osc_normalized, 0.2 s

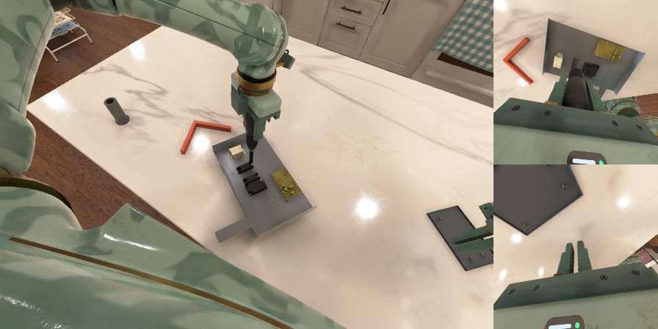R 454 -332 78, -24 30 -92, -91 -39 11, 9. L 438 182 203, 0 2 -100, -53 -85 -1, 34. Base. Head 28 58. Camera 127 32 599, 47 25 -85, 47 -88 0

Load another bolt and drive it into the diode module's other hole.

[0.015, -0.126, -0.046, 0.021, -0.042, 0.553, 0.83, 0.000, 0.000, 0.000, 0.000, 0.000, 0.000, 0.55, 0.000, 0.000, 0.000, 0.000, 0.000]
